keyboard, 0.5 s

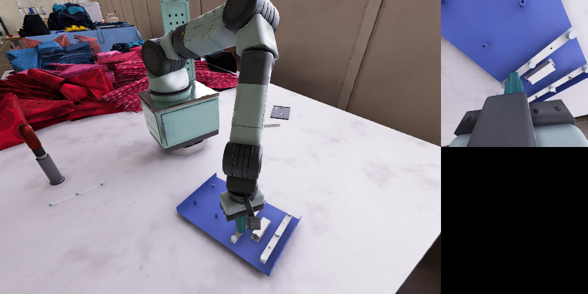R 39 503 347, 0 100 0, 93 0 36, 0. Camera 553, -2 58 82, 100 3 0

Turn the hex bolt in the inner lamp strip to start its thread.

> d2 r9 q3
